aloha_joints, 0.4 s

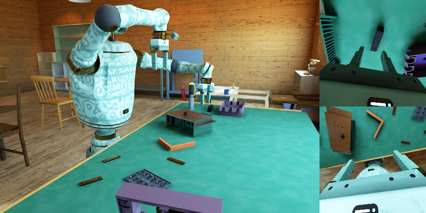R joints 134 26 -95 106 -94 111 -137, 405 -73 374, 0 0 -100, 0 -100 0, 110. L joints 78 58 -72 91 114 -110 41, 522 362 120, 0 -1 -100, 43 90 -1, 48. Torso joints 280. Base. Camera 864 -1087 445, -40 88 -23, 91 41 -1
[1.359, 1.004, -1.249, 1.588, 1.993, -1.912, 0.723, 0.44, 2.337, 0.449, -1.664, 1.849, -1.641, 1.939, -2.392, 1.00, 0.280, 0.000, 0.000, 0.000]

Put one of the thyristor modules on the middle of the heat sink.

[1.294, 0.969, -1.227, 1.492, 1.911, -1.835, 0.550, 0.44, 2.337, 0.449, -1.664, 1.849, -1.641, 1.940, -2.392, 1.00, 0.280, 0.000, 0.000, 0.000]
